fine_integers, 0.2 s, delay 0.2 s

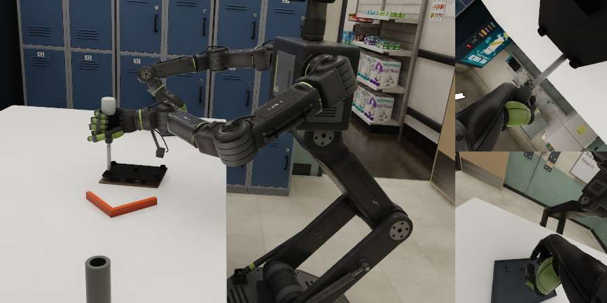R 367 -487 41, -11 -14 -98, -91 40 4, 0, tips 17 36 106, 18 59 108, 6 43 75, -10 40 66, -22 39 59. L 663 66 150, 84 54 -7, -52 84 16, 0, tips 35 -65 101, 20 -37 69, 6 -36 69, -9 -31 66, -21 -29 65. Base. Camera 553 1269 507, -22 -92 -31, -98 21 7
36666,-48708,4120,16288,-24875,878,43,1746,3569,10597,1822,5883,10782,643,4343,7464,-1003,3987,6562,-2170,3948,5931,66263,6620,14991,-3345,16335,5568,0,3526,-6550,10150,2004,-3718,6873,576,-3555,6894,-869,-3073,6618,-2103,-2897,6497,0,0,0

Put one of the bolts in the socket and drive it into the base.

36681,-48702,4115,16286,-24872,874,66,1754,3553,10601,1788,5895,10777,638,4340,7471,-1007,3987,6567,-2144,3949,5863,66146,6956,14958,-3450,16278,5949,0,3350,-7017,9825,2167,-4580,5610,476,-4355,5793,-1015,-4175,4969,-2295,-3997,4625,4,-8,2
